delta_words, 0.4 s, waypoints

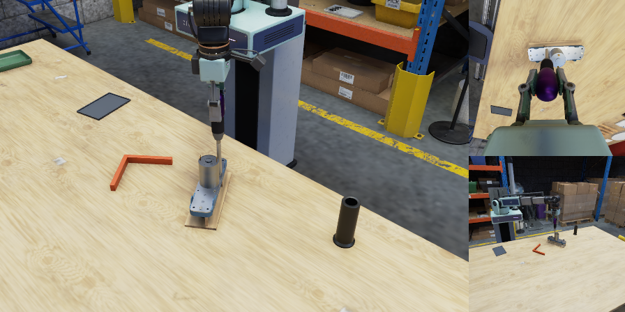R -37 521 904, 3 100 -1, -16 -1 -99, 34. Base. Camera 753, 0 58 81, 100 0 0

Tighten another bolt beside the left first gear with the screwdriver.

R up 5 away 1 close 34 B500500500
